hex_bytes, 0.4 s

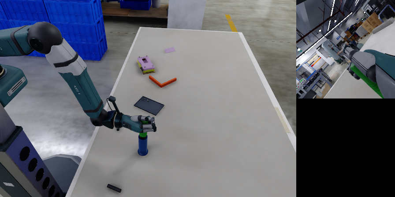R 31 593 558, 91 0 42, 42 0 -91, 0, tips 66 95 80, 22 54 83, 5 54 83. Base. Camera 1551, 0 66 75, 100 0 0

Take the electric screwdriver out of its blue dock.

800800800800800800FFF8008008007FE7F27E58007E27D1800800800
